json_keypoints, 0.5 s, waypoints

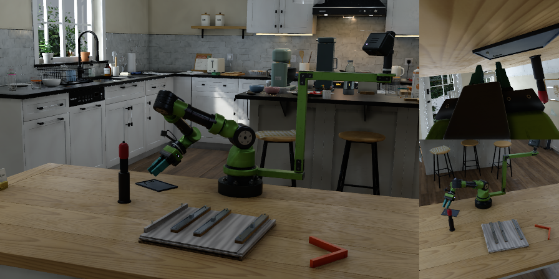R -5 -361 807, 58 -54 -61, 68 73 0, 30. Camera 1947 514 1327, -93 -31 -18, -31 95 2
{"arm": {"points": [-74.1, -296.4, 880.3, -22.1, -379.7, 806.9, 12.2, -343.2, 806.8]}}

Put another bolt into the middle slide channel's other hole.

{"arm": {"points": [-73.4, -295.9, 853.8, -14.2, -371.2, 779.8, 7.1, -348.1, 780.0]}}
